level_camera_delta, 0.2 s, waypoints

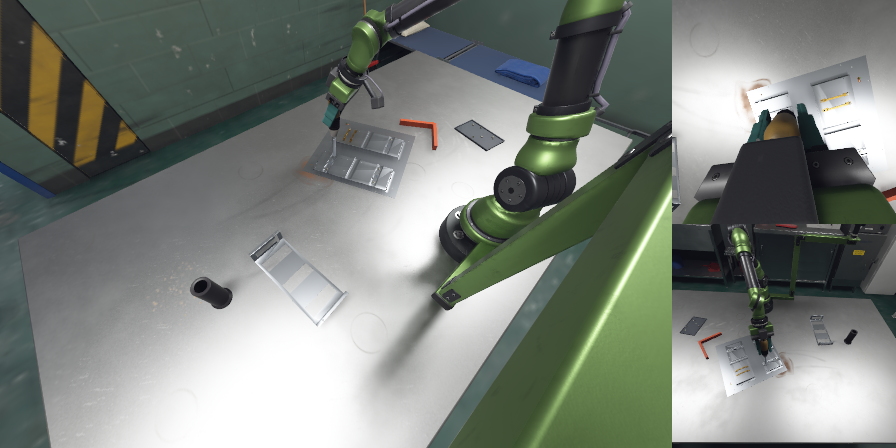R -11 379 591, -35 91 21, 48 -2 88, 37. Camera 531, 0 85 52, 100 0 0

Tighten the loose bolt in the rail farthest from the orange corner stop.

R501504499500500500490
